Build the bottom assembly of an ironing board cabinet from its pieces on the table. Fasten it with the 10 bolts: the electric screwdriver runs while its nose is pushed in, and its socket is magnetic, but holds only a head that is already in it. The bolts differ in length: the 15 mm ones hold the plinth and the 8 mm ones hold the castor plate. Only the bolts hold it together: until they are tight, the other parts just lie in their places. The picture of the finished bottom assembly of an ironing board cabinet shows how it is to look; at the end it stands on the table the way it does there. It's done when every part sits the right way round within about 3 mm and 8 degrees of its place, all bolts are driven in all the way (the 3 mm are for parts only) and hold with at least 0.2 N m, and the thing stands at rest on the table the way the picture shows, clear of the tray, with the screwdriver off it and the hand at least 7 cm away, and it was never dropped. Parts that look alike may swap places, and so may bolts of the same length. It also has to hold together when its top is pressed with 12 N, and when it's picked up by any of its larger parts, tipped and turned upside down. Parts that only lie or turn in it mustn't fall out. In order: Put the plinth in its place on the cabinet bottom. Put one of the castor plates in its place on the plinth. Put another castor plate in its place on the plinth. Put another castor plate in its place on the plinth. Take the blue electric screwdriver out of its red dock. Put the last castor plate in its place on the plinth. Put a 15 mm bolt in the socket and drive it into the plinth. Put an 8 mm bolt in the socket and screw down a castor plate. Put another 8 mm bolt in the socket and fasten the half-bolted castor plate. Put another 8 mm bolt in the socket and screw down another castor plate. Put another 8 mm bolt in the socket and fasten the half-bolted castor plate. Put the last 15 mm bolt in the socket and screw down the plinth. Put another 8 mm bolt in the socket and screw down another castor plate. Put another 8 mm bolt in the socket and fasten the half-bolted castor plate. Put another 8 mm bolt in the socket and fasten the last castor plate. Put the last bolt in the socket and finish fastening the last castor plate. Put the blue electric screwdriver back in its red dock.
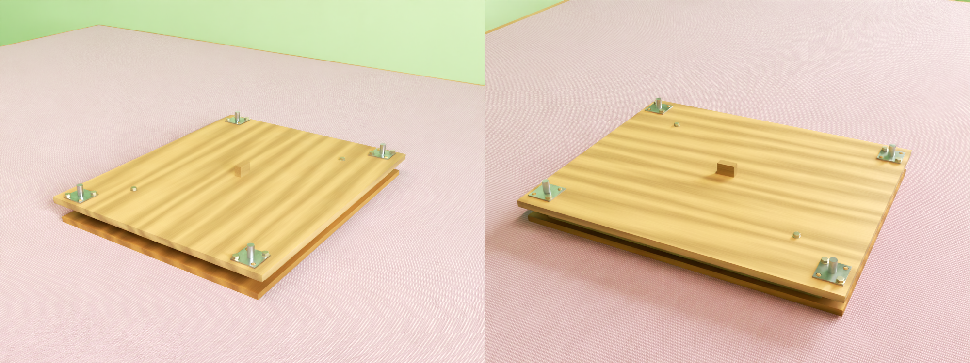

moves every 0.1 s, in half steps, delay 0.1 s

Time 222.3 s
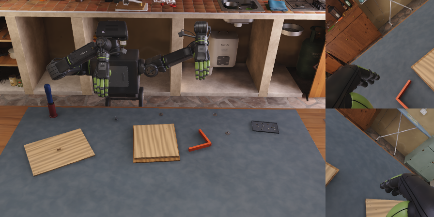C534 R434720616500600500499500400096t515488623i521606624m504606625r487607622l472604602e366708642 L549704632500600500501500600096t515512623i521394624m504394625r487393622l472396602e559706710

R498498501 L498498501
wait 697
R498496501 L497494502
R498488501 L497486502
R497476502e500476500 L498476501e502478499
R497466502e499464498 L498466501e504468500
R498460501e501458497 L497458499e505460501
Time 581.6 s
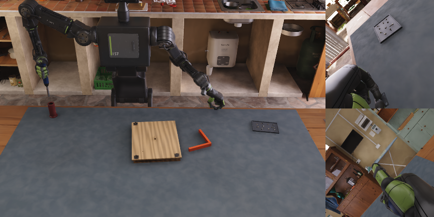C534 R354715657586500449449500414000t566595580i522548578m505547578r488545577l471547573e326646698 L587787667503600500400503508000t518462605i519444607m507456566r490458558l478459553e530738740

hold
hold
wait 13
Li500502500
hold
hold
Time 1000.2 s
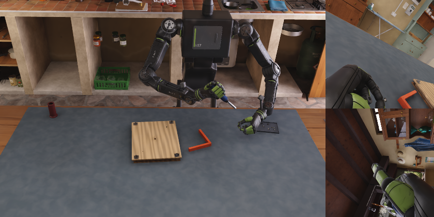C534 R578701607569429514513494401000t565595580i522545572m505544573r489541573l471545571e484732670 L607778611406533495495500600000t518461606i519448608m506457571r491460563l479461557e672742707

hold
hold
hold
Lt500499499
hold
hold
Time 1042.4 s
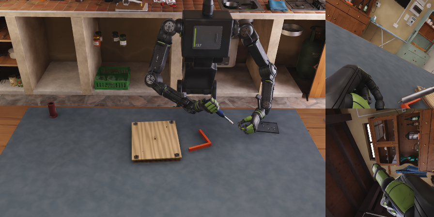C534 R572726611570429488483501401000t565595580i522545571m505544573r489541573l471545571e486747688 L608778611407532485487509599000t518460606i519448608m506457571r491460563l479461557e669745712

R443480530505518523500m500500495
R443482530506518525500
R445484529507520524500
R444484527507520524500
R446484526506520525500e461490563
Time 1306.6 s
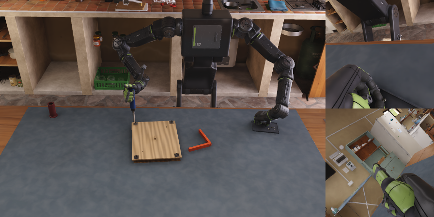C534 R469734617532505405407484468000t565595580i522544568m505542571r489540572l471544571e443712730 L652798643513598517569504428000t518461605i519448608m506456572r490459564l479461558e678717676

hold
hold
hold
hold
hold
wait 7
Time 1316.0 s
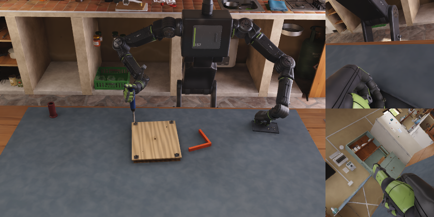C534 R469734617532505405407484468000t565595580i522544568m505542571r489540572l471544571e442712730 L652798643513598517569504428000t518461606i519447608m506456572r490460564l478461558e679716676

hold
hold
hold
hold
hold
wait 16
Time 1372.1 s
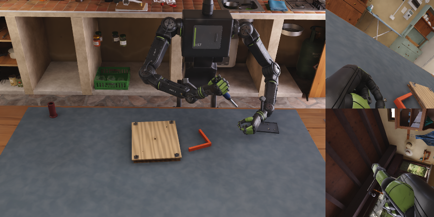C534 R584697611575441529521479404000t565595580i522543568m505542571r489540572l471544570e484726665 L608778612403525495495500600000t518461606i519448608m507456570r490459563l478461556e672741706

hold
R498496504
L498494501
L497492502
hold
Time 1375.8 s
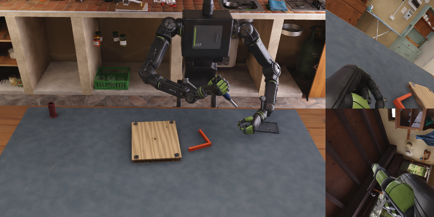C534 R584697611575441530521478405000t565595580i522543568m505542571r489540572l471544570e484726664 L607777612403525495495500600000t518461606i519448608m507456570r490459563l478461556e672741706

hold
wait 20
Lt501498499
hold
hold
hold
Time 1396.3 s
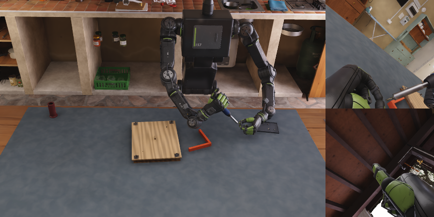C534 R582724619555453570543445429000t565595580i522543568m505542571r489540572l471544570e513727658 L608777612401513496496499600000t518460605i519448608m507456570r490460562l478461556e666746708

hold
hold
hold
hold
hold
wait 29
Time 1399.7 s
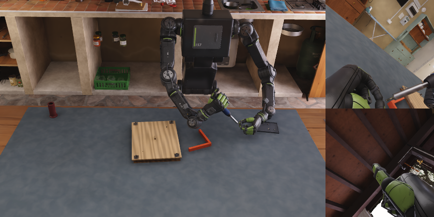C534 R582724619555453570543445429000t565595580i522543568m505542571r489540572l471544570e513727658 L608777612401513496496499600000t518460605i519448608m507456570r490460562l478461556e666746708

hold
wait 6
R497494502
R495492503
R488490503498502501500
R478486499501506502500
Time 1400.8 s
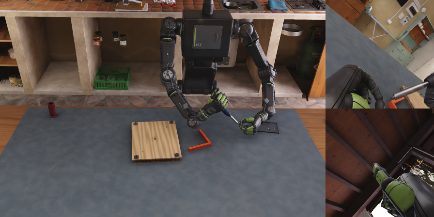C534 R582724619555453570544445429000t565595580i522543568m505542571r489540572l471544570e511727658 L608777612401513496496499600000t518460605i519448608m507456570r490460562l478461556e666746708

R466484498502512503500
R455484495504518507500
R445486491507524507500
R440488490509530511500e403492526
R436488487510534513500
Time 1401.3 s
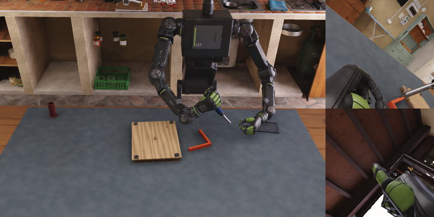C534 R571721617567454557534451420000t565595580i522543567m505542571r489540572l471544570e489726663 L608777612401513496496499600000t518460605i519448608m507456570r490460562l478461556e666746708

R435488481512536512500
R435492479512538512500
R436492476511538514500i500500496
R437492473511538514500
R435494470512538512500
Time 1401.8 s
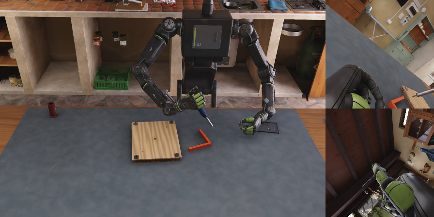C534 R555719609588459525510464407000t565595580i522543567m505542571r489540572l471544570e468723675 L608777612401513496496499600000t518460605i519448608m507456570r490460562l478461556e666746708

R436496469512536512500
R437496466513536513500
R439496465511536514500e466488533
R438496463510536513500
R436498460512538512500 L498498501
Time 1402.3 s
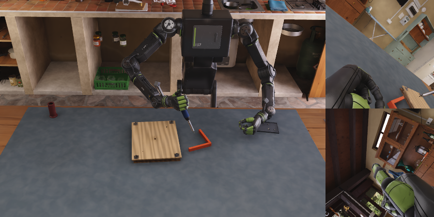C534 R538720598594469490481474405000t565595580i522543567m505542571r489540572l471544570e457721685 L608777612401513496496499600000t518460605i519448608m507456570r490460562l478461556e666745708

R434500458513538513500 L497496499t500501501i500498500m500500502r500500502l501500502
R432500457511536514500 L488492496496500498500t499503501i499495500l500500502
R431502456511536514500i500500496e495510522 L476482491494502494500i499495500m500500502r500500502l500501502
R429504452513538513500 L460470485492504491500m499500502r500500502l500500502
R428504448513540513500e515530517 L448458476489506490500m499500502r500500502
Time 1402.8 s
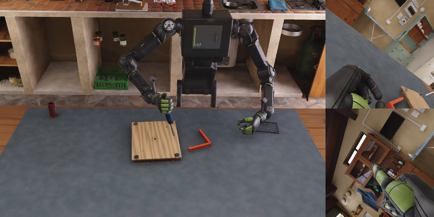C534 R519721585588483455453480414000t565595580i522543567m505542571r489540572l471544570e455724692 L604774610401516497497502600000t517463606i519443608m507456572r490460564l478461558e666745706

R428506448513538513500 L436450471485506488500m500500502
R425510447513538513500 L426442468484506486500
R427516449513536513500 L422438468485506483500
R431522453510534513500 L421436466485506483500
R440526459509530511500 L424436467483506484500e501464425
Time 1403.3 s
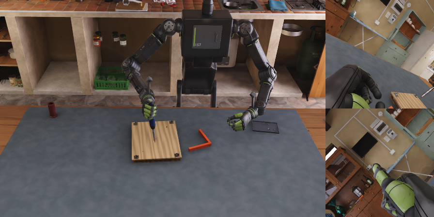C534 R498725570569499428429482432000t565595580i522542567m505542571r489540572l471544570e459728691 L585761602404528500504515599000t517463606i518443608m506457574r490460566l478461559e665741691

R452532468508524509500 L424436467484506486500
R468530478507518507500 L433442471487506487500
R484526489505512504500 L443452476488506488500
R493516497 L459464483489504490500
R498508501 L473474491
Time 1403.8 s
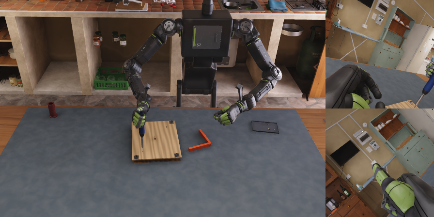C534 R488734562556506417419481444000t565595580i522542567m505542571r489540572l471544570e462729688 L567747594408540501512526596000t517463606i518443608m506457574r490460566l478461559e663730673

R501502502 L486484497496500498500
R504500502504500502500
hold
hold
hold
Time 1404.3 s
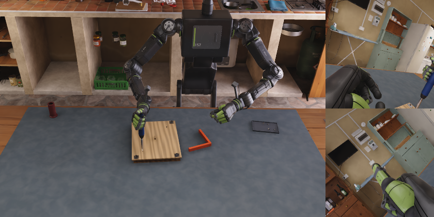C534 R488735562556507417419481444000t565595580i522542567m505542571r489540572l471544570e462729688 L564745592409541500513528595000t517463606i518443608m506457574r490460566l478461559e662728671

hold
hold
hold
hold
hold
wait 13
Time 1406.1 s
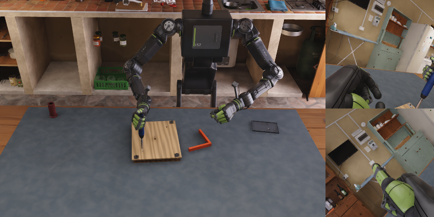C534 R488735562556507417419481444000t565595580i522542567m505542571r489540572l471544570e462729688 L564745592409541500513528595000t517463606i518443608m506457574r490460566l478461559e662728671

hold
hold
hold
hold
hold
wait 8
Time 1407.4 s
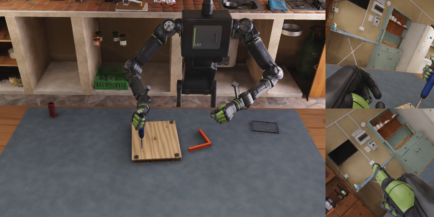C534 R488735562556507417419481444000t565595580i522542567m505542571r489540572l471544570e462729688 L564745592409541500513528595000t517463606i518443608m506457574r490460566l478461559e662728671

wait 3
R502498503
R504500502
R504502502
R504502502
R502500503
R499500503
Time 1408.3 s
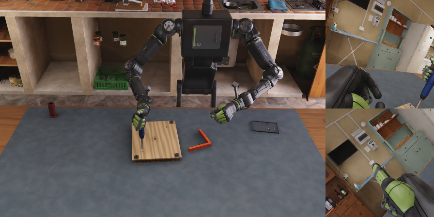C534 R488736562556507417419481444000t565595580i522542567m505542571r489540572l471544570e463729688 L564745592409541500513528595000t517463606i518443608m506457574r490460566l478461559e662728671

hold
R501500502
R501500502
hold
hold
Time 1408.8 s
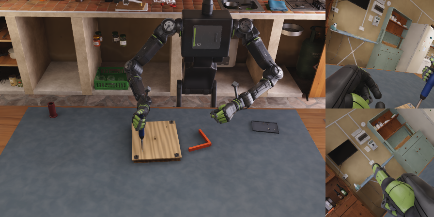C534 R488737562556507417419481444000t565595580i522542567m505542571r489540572l471544570e463729687 L564745593409541500513528595000t517463606i518443608m506457574r490460566l478461559e662728671

R501500502i500500496
hold
hold
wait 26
R504498502
R505496501
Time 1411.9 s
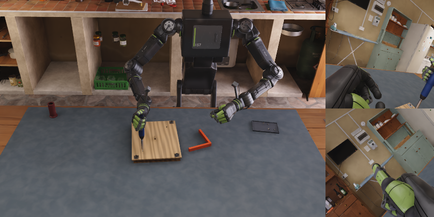C534 R488737562556508417419481444000t565595580i522542567m505542571r489540572l471544570e463729687 L564745592409541500513528595000t517463606i518443608m506457574r490460566l478461559e662728671

R507496500
hold
R504498502
R504494502
R505494501
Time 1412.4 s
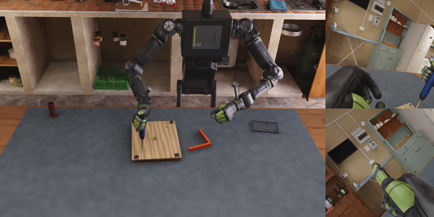C534 R489737562556508417419481444000t565595580i522542567m505542571r489540572l471544570e463730687 L564745592409541500513528595000t517463606i518443608m506457574r490460566l478461559e662728671

hold
R500494504
R498496504
R496498505
Re498496497
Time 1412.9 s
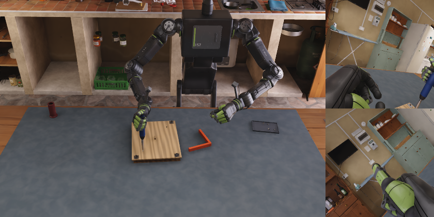C534 R488737562556508417419481444000t565595580i522542567m505542571r489540572l471544570e463730687 L564745592409541500513528595000t517463606i518443608m506457574r490460566l478461559e662728671

R499496503
hold
hold
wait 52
L504498502
L505500501
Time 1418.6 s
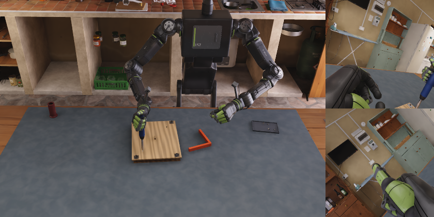C534 R488737562556507417419481444000t565595580i522542567m505542571r489540572l471544570e463729687 L564745592409541500513528595000t517463606i518443608m506457574r490460566l478461559e662728671

R502498503 L512504500
R502500503 L519508500501500497500
R501500502 L532516506500502493500
R501500502 L545520512500504488500
L561526519500504484500e538482516
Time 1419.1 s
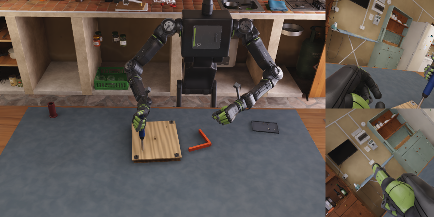C534 R488738562556507417419481444000t565595580i522542567m505542571r489540572l471544570e463730687 L569748593411545501515527595000t517463606i518443608m506457574r490460566l478461559e665729674

R502498503 L571528524501504478500
R501500502 L577530530502506476500
L579532534500508474500
R501500502 L583532536499508472500
R502500503 L586532537498508471500
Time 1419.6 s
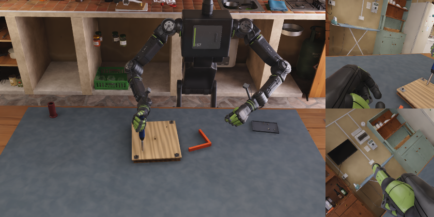C534 R488739562556507417419481444000t565595580i522542567m505542571r489540572l471544570e463730687 L587757599421561505524523594000t517463606i518443608m506457574r490460566l478461559e676723679

R502502503 L581534537497508472500
R501502502 L581534537498506473500
R501504502 L580532535498506473500
R501508502 L580534535497508472500
R499510503 L579536536497508472500
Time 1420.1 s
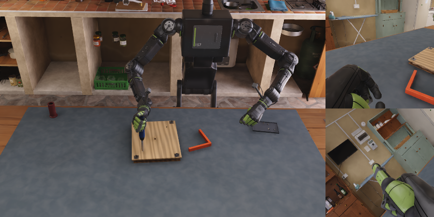C534 R488739562556508417419481444000t565595580i522542567m505542571r489540572l471544570e464730687 L613768609442581508536517592000t517463606i518443608m506457574r490460566l478461559e689714690

R499510503 L579534536495506473500e527470528
R499510503 L581534537495508473500
L580534535495508473500
R499508503 L580534535495506473500
L579534534492506472500
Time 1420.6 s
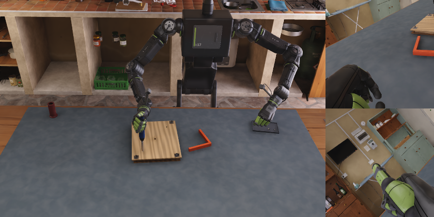C534 R488740562555508417419481444000t565595580i522542567m505542571r489540572l471544570e464730687 L636778619465593507546511588000t517463606i518443608m506457574r490460566l478461559e695707699

R500508504 L577534535492506472500
L576534536493506474500
L565534530494506478500
L555532525495506480500
L539526518495504484500
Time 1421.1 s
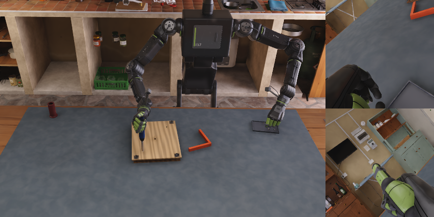C534 R488740562555508417419481444000t565595580i522542567m505542571r489540572l471544570e464730687 L657788627487599502553505585000t517463606i518443608m506457574r490460566l478461559e699702706

L524520513496502490500
L511514507
R500508504 L502508503
L498502501
hold
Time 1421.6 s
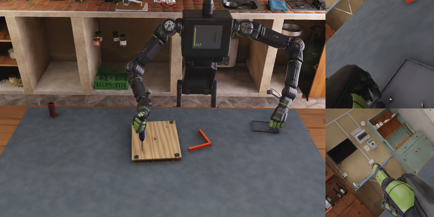C534 R488740562555508417419481444000t565595580i522542567m505542571r489540572l471544570e464731687 L662793629493600500554504584000t517463606i518443608m506457574r490460566l478461559e698703707

hold
hold
R499508503
hold
hold
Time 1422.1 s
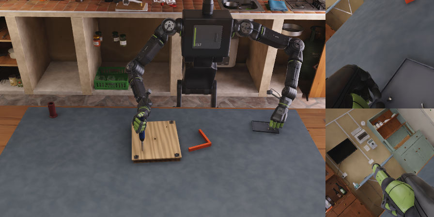C534 R488741562555509417419481444000t565595580i522542567m505542571r489540572l471544570e465731687 L662793629493600500554504584000t517463606i518443608m506457574r490460566l478461559e698703707

hold
hold
hold
hold
R499508505
